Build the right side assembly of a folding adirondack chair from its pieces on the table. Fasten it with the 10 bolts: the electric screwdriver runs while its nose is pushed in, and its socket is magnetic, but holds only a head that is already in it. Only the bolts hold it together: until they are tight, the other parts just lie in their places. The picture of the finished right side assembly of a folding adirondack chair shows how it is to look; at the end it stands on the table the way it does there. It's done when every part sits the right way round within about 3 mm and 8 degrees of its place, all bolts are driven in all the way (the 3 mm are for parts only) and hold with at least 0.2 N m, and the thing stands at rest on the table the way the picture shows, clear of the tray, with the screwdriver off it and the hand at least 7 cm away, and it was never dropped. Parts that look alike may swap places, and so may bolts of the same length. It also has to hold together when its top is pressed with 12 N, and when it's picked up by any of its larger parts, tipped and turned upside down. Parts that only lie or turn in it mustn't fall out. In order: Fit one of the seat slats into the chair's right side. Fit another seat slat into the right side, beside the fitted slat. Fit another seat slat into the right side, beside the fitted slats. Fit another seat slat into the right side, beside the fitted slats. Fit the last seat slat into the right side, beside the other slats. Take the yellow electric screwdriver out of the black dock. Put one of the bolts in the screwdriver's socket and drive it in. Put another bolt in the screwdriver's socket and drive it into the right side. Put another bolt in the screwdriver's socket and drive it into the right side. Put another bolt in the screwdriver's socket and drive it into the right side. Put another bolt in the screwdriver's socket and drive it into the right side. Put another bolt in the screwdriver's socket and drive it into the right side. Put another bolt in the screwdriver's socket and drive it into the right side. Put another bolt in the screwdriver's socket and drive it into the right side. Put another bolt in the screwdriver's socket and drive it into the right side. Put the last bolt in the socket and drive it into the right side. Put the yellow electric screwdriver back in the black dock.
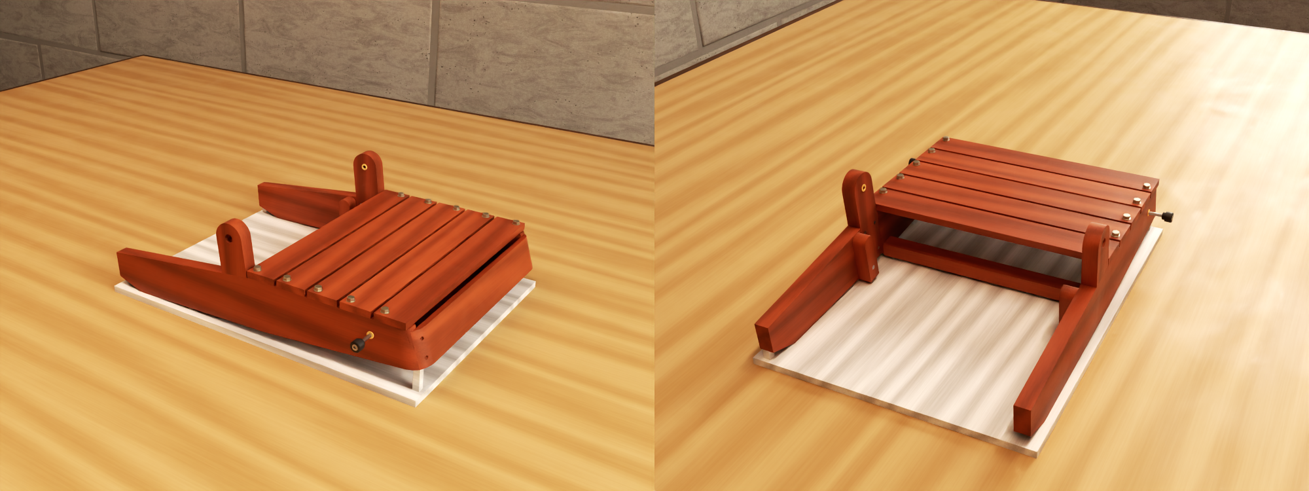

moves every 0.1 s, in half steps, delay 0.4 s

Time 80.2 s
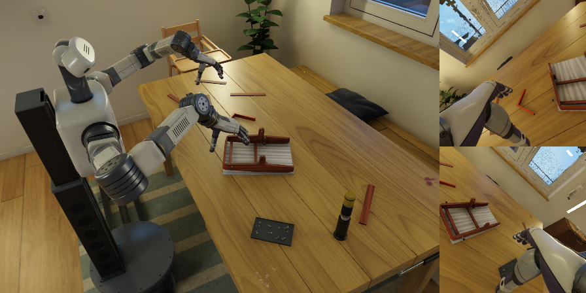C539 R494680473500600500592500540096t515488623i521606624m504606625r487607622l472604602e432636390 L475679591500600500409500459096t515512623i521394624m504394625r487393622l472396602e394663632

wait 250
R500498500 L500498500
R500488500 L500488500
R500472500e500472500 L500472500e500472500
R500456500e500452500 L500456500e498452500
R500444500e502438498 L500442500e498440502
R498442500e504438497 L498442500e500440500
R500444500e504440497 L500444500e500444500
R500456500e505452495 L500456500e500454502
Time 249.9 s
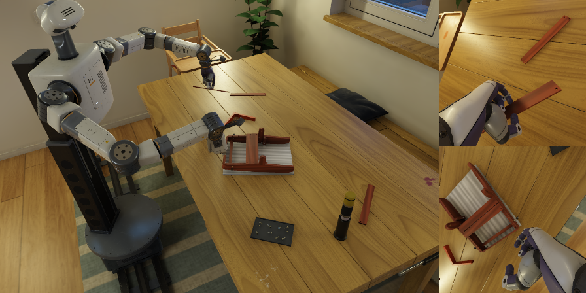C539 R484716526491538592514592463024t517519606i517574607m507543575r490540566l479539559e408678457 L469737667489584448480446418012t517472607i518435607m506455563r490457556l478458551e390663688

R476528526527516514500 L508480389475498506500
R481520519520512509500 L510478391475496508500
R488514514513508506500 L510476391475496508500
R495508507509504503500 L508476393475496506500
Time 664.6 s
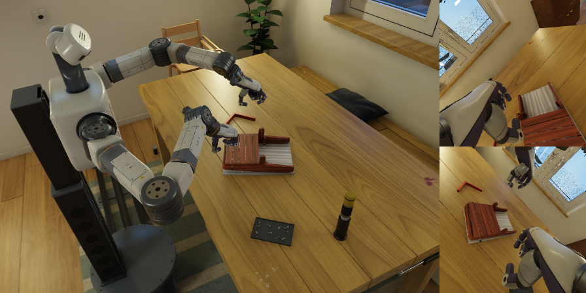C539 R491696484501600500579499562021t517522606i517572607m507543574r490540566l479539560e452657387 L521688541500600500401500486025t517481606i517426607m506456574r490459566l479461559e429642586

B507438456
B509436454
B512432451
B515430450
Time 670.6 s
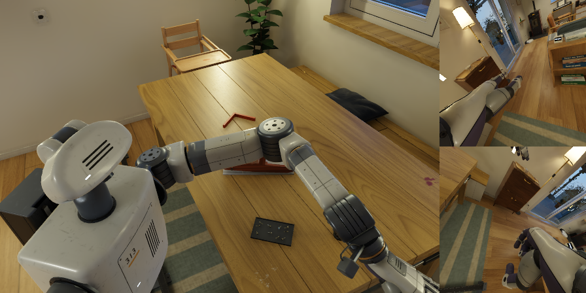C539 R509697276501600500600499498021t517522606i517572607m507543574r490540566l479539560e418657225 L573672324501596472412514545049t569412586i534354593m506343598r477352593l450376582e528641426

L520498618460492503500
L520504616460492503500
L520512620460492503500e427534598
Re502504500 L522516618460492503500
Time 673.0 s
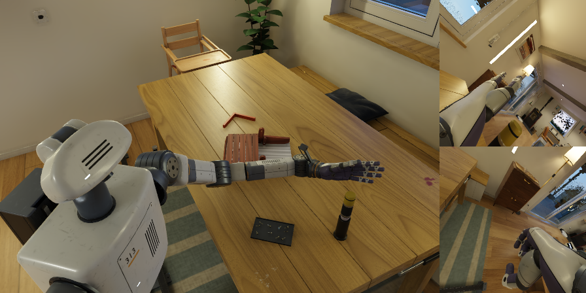C539 R509697276501600500600499498021t517522606i517572607m507543574r490540566l479539560e418657225 L595704439520489403406527478049t569412586i534354593m506343598r477352593l450376582e483712469

L501504504
L500500500
hold
hold
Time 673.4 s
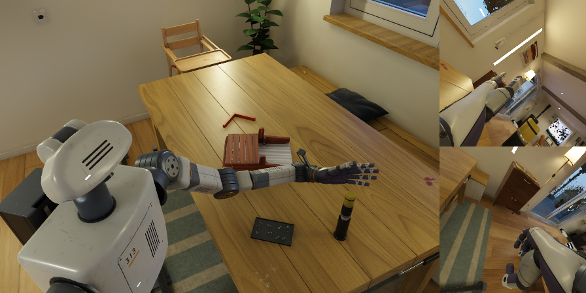C539 R509696275501600500600499498021t517522606i517572607m507543574r490540566l479539560e418657225 L596711446521480404406523474049t569412586i534354593m506343598r477352593l450376582e488716460

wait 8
L500500498
L499498494
L495498485
L492500475
L490502465
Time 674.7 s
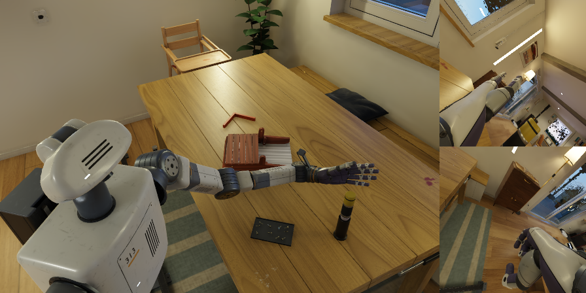C539 R509697275501600500600499498021t517522606i517572607m507543574r490540566l479539560e418656225 L596712446521480404406524475049t569412586i534354593m506343598r477352593l450376582e489715459

L489498457
L489498457
L487498462
L491500471
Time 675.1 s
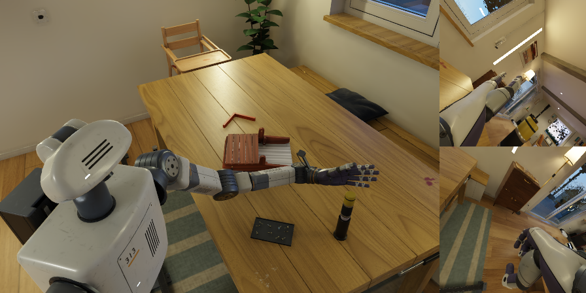C539 R509697275501600500600499498021t517522606i517572607m507543574r490540566l479539560e418656225 L595711444521480404406524475049t569412586i534354593m506343598r477352593l450376582e487717459

L495500481
L496500489
hold
hold
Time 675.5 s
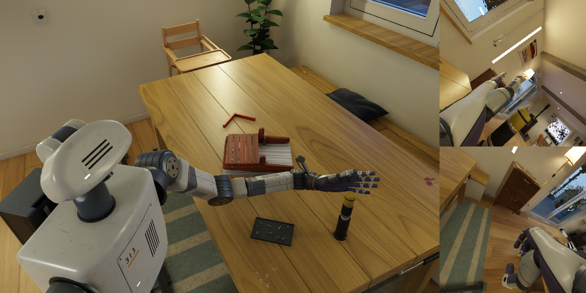C539 R509697275501600500600499498021t517522606i517572607m507543574r490540566l479539560e418656225 L593711436521480404406523475049t569412586i534354593m506343598r477352593l450376582e482721456

hold
hold
hold
hold
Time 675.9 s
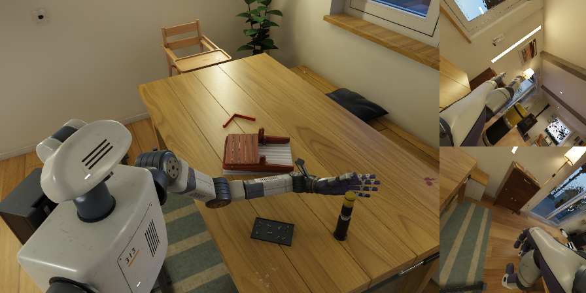C539 R509697275501600500600499498021t517522606i517572607m507543574r490540566l479539560e418656225 L592711433521480404406523475049t569412586i534354593m506343598r477352593l450376582e481723456

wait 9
L500500498
L499500494
L498500486500500502500
L494500479
L493500473
L491502469
L492502465502500500500
L492502465e487510496
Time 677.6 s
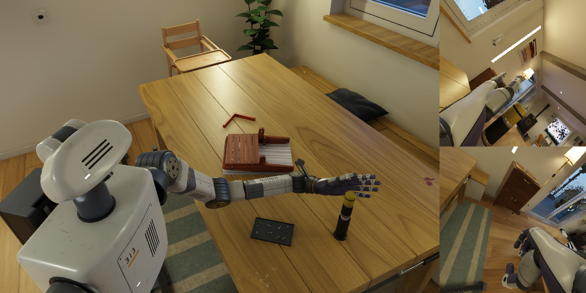C539 R509697276501600500600499498021t517522606i517572607m507543574r490540566l479539560e418656225 L592711432521480404406523475049t569412586i534354593m506343598r477352593l450376582e480723455

L493500471
L494502479
L498500486
L498500490
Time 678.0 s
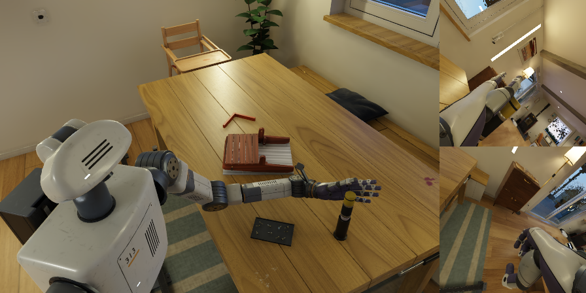C539 R509697275501600500600499498021t517522606i517572607m507543574r490540566l479539560e418656225 L591711426521481404406523475049t569412586i534354593m506343598r477352593l450376582e478725454

L499500494
hold
hold
hold
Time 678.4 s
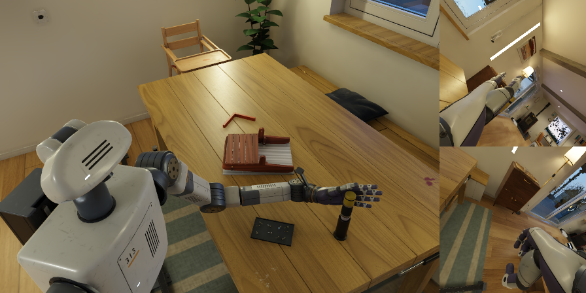C539 R509697275501600500600499498021t517522606i517572607m507543574r490540566l479539560e418657225 L590711421521481404406523475049t569412586i534354593m506343598r477352593l450376582e476727453

L498500498
hold
hold
hold
hold
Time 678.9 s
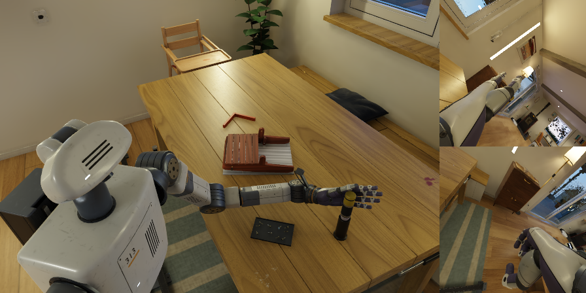C539 R509697275501600500600499498021t517522606i517572607m507543574r490540566l479539560e418657225 L589711420521481404406523475049t569412586i534354593m506343598r477352593l450376582e476727453

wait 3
Li500501501
Lt500499500i498510510m500504505r500501501
Lt498496497i493533520m499523518r502512512l502503504
Lt497494495i490552514m499551521r506538521l508520515
Lt495494495i492547502m499558507r508556514l514539515
Lt497496497i496533493m500546495r507553499l514544504
Lt498497498m500524492r503531492l509533495
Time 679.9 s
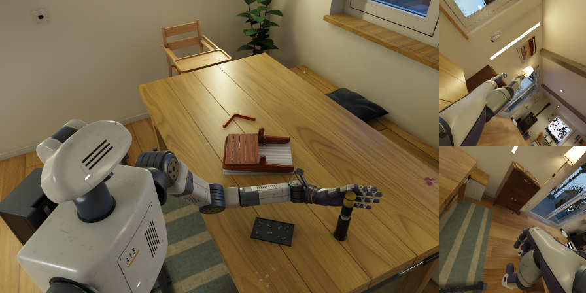C539 R509697275501600500600499498021t517522606i517572607m507543574r490540566l479539560e418657225 L589711420521481404406523475044t569412586i533360599m506346601r478353595l450376582e476727453

Lr501512495l504517494
Lt499500500i500502499r500504498
Lt500500499
Li499512493m500514493r501514492l502511493
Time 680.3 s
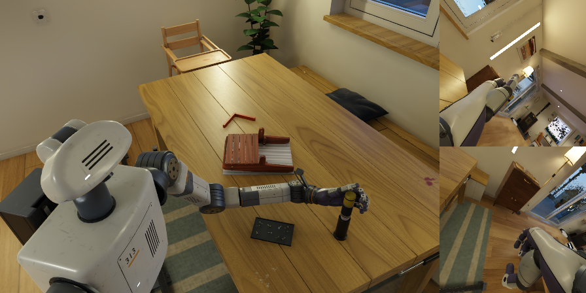C539 R509697275501600500600499498021t517522606i517572607m507543574r490540566l479539560e418657225 L589711420521481404406523475000t565406581i523416606m505410613r486414609l466420596e476727453

Lt501500500i499513493m500514492r501514492l502511493
Li499512492m500514492r501513492l501510493
Li500510491m500511490r501511490l499499501
Li500509491m500510490r500510490
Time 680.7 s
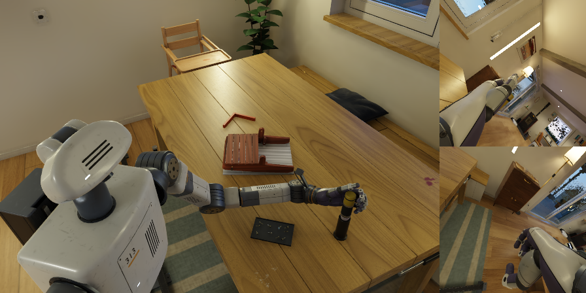C539 R509697275501600500600499498021t517522606i517572607m507543574r490540566l479539560e418657225 L589711420521481404406523475000t564405580i523420605m505417611r487422605l468431591e476727453

L500500502i500500501m500509489r500508489
Lm500507489r500506489
Li500497502m500507489r500500501
Li500502498m500501499r500501499l501502498
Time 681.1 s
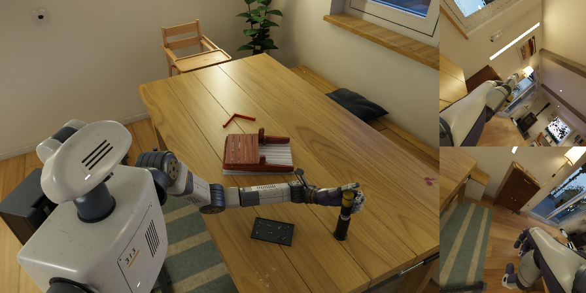C539 R509697275501600500600499498021t517522606i517572607m507543574r490540566l479539560e418657225 L589711420521481404406523475000t565405580i522436594m505436598r488440593l469440586e476727452

Lm500501498r500501498
Li500503497m500502498r500501498l500503498
Li500503497m500502497r500502497l500503498
Li500504496m500502496l500503498
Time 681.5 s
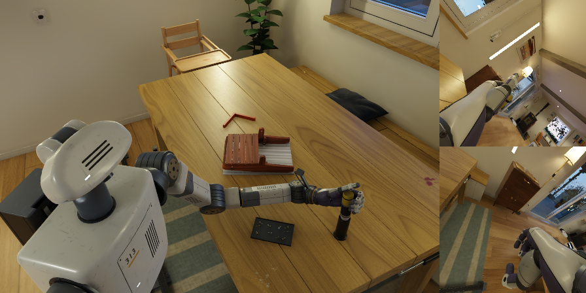C539 R509697275501600500600499498021t517522606i517572607m507543574r490540566l479539560e418657225 L589711419520481404406524475000t566405580i522435596m505443589r488445587l469438587e476727452

Lm500502496l501503497
L501500504i500503496r501502497
L501498504
L499492504m500502497l500501499
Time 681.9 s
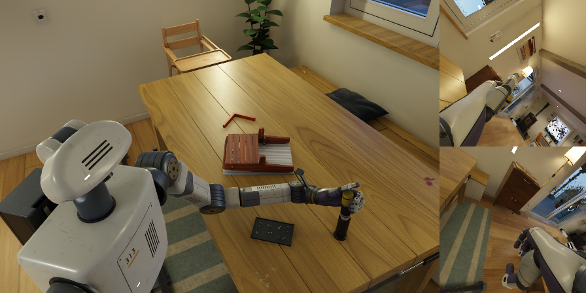C539 R509697275501600500600499498021t517522606i517572607m507543574r490540566l479539560e418657225 L589711420521481404406524475000t566405580i522439592m505443589r487446587l470442584e476727452

L498486502l500501499
L499472504i500502497m500502497r500502497
L499460504i500502497l500501499
L498446502i500502497m500502497
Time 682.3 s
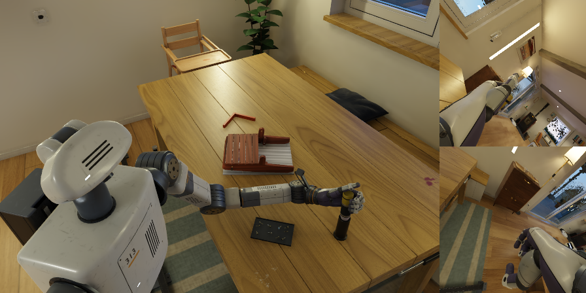C539 R509697275501600500600499498021t517522606i517572607m507543574r490540566l479539560e418657225 L590711419520480404406523475000t566405580i522440591m505444589r488447586l470444582e476727452

L498438500i500502497m500502497r500501497l500501499
L498430500i500502497
L496426499i500502497m500502497r500501497e499474543
L498424500i500502497l500501499
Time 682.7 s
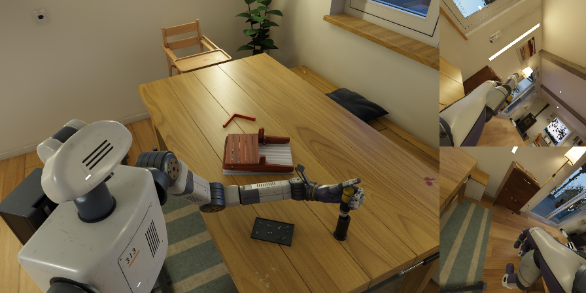C539 R509697276501600500600499498021t517522606i517572607m507543574r490540566l479539560e418657225 L589706420521480404406523475000t566405580i522441591m505446587r488449584l470445581e476726454

L500428500i500502497m500502497r500501497
L500438500i500502497
L500450500i500502497r500501497l501501499
L500464500i500502497m500502497r500501497
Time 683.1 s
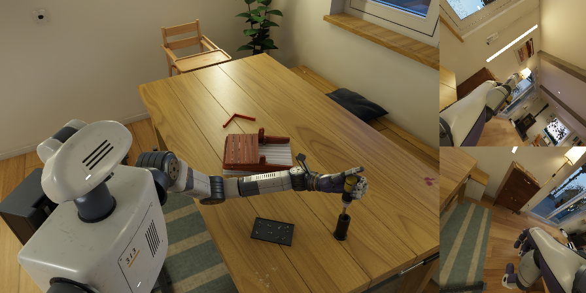C539 R509697275501600500600499498021t517522606i517572607m507543574r490540566l479539560e418657225 L589692420521480404406523475000t566405580i522442590m505447587r488449583l470446580e476723459

L500476500i500502497
L500490500i500502497m500502496r500501497l500501499
Li500502497r500501497
hold
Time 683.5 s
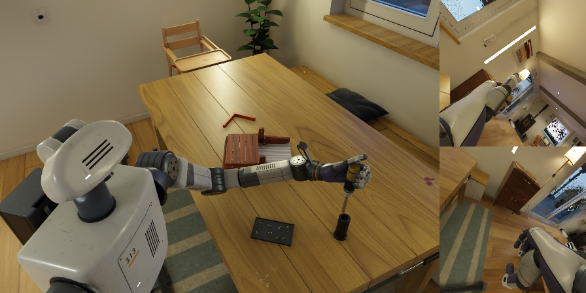C539 R509697276501600500600499498021t517522606i517572607m507543574r490540566l479539560e418657225 L589681420521481404406523475000t566405580i522443590m505448586r488450583l470447579e478718466

Lr500501497l500501499
Li499502497r500501497
hold
Lm500501496r500501497l500501499
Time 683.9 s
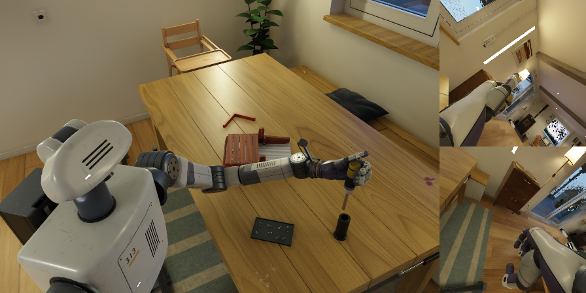C539 R509697276501600500600499498021t517522606i517572607m507543574r490540566l479539560e418657225 L589679420521481404406523475000t566405580i523444590m505449586r488452582l471448579e478717467

hold
Li501502497m500501496r500501497
Ll500501499
hold
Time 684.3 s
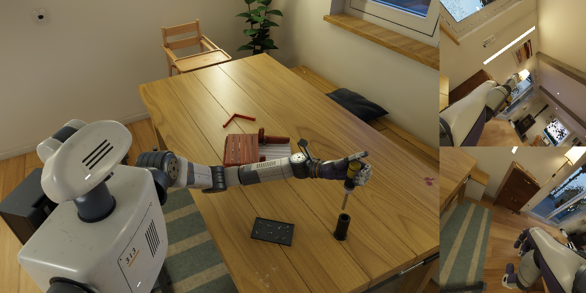C539 R509697276501600500600499498021t517522606i517572607m507543574r490540566l479539560e418657225 L589679420521481404406523475000t566405579i521445590m505450586r488452582l471448578e478717467

Li500502496m500501496r500501497
Ll500501499
Lm500501496
Lm500501496
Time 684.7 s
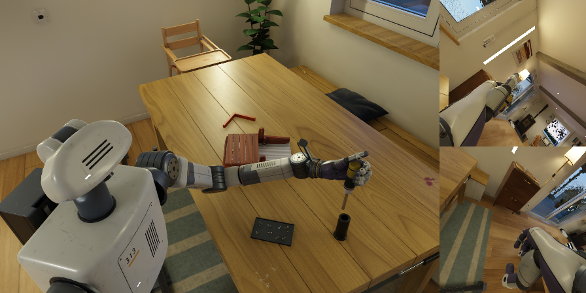C539 R509697276501600500600499498021t517522606i517572607m507543574r490540566l479539560e418657225 L589679420521481404406523475000t566405579i523446590m505450586r488453582l471449578e478717467

Lr500501496
Li501502496m500501496
hold
hold
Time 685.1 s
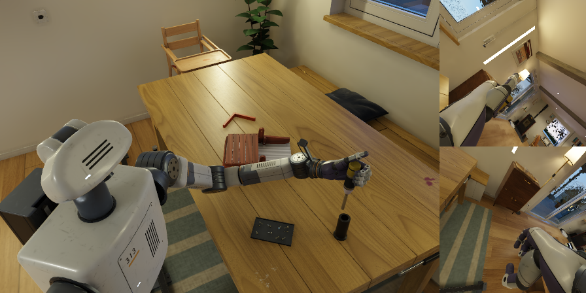C539 R509697276501600500600499498021t517522606i517572607m507543574r490540566l479539560e418657225 L589679420521481404406523475000t566405579i521446589m505451585r488454581l470450577e478717467

Lm500501496
hold
hold
Li500502496
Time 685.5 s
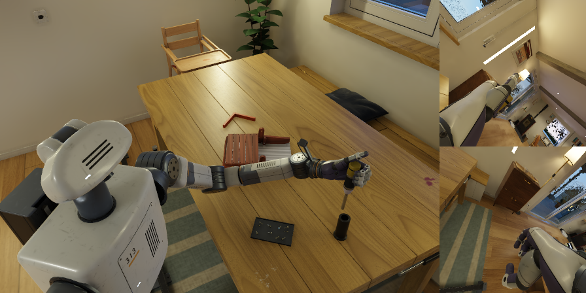C539 R509697276501600500600499498021t517522606i517572607m507543574r490540566l479539560e418657225 L589679420521481404406523475000t566405579i522447589m505451585r488454581l470450577e478717467

hold
hold
hold
hold
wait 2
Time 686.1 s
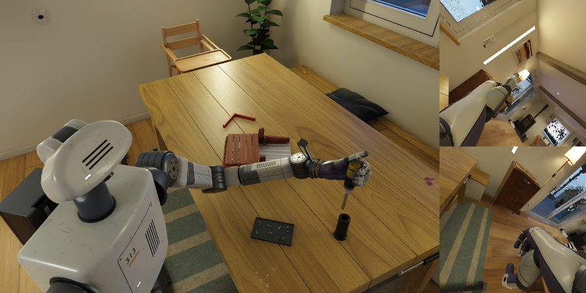C539 R509697276501600500600499498021t517522606i517572607m507543574r490540566l479539560e418657225 L589679420521481404406523475000t566405579i522447589m505451585r488454581l470450577e478717467

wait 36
B498502502
B494507506
L498498500502500500500 B488514511
Lr500501496 B482521516
B478528521
B474534525
Li500502496l500501499 B470539529
